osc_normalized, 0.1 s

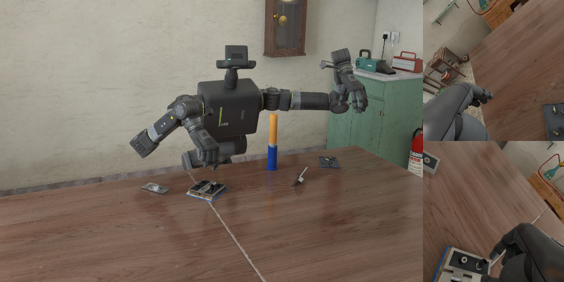R 595 -263 109, -3 -1 -100, 89 45 -3, 14, tips 15 26 124, 15 67 126, 7 43 74, -10 40 66, -22 39 60. L 485 394 241, 0 0 -100, -100 -3 0, 96, tips 15 12 123, 21 -106 124, 4 -106 125, -13 -107 122, -28 -104 102. Base. Camera 1877 -649 671, -90 28 -33, 30 95 -2

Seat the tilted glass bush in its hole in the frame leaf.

[0.031, -0.002, -0.031, -0.024, 0.061, -0.014, 0.72, 0.000, 0.000, 0.000, 0.000, 0.000, 0.000, 0.000, 0.000, 0.000, 0.000, 0.000, 0.000, 0.000, 0.000, 0.000, 0.000, 0.000, 0.000, 0.000, 0.000, 0.000, -1.00, 0.000, 0.000, 0.000, 0.000, 0.000, 0.000, 0.000, 0.000, 0.000, 0.000, 0.000, 0.000, 0.000, 0.000, 0.000, 0.000, 0.000, 0.000]
